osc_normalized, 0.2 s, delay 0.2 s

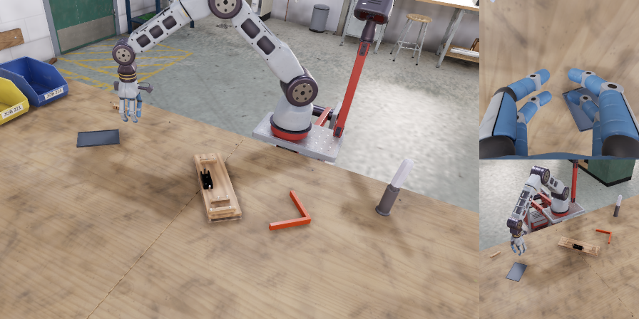R 649 -538 69, 0 1 -100, 93 36 1, 24, tips 19 -20 147, 18 20 147, -18 20 147, -18 -20 147. Base. Camera 1562 266 764, -75 -28 -59, -42 91 9

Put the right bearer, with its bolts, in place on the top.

[-0.180, -0.215, -0.025, 0.008, -0.003, -0.046, 0.61, 0.000, 0.000, 0.000, 0.000, 0.000, 0.000, 0.000, 0.000, 0.000, 0.000, 0.000, 0.000, 0.000, 0.000, 0.000]
